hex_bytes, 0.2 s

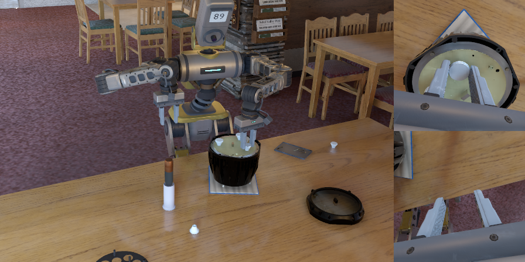R -93 748 1632, 0 100 0, -92 0 -39, 46. L 213 808 1556, 0 100 0, -86 0 -51, 31. Base. Camera 991, 1 44 90, 100 -2 0

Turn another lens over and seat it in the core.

80080080080080080095F80080181A800800800FFF800800800
